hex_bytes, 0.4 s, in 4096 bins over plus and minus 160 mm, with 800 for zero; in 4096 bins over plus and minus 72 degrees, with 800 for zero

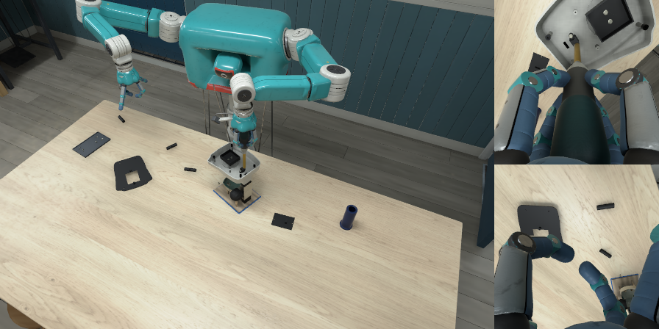R -462 779 1088, 0 100 0, 96 0 -30, 12, tips 0 -12 111, 96 0 109, 0 13 112, -95 0 109. L -19 761 802, 1 100 2, -80 -1 60, 22, tips 0 20 122, 17 0 123, 0 -16 123, -18 0 123. Base. Camera 1079, -1 74 67, 100 1 0

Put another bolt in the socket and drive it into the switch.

800800800800800800E7A800800800800800800800800800800800800807806824800800800F05800800800800800800800800800800800800800800800
